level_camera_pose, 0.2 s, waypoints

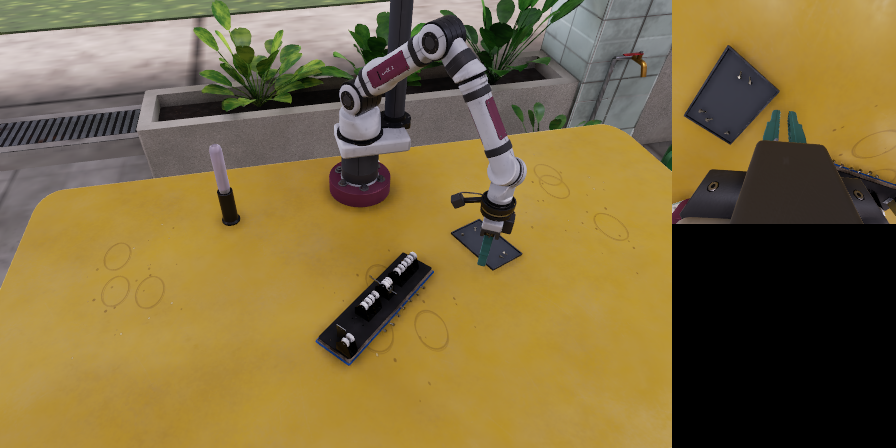R 317 815 761, -1 100 0, -36 -1 -93, 11. Camera 860, -2 68 73, 100 2 0
R579704440499600500464499407011

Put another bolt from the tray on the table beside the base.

R589704447500600500473500404011
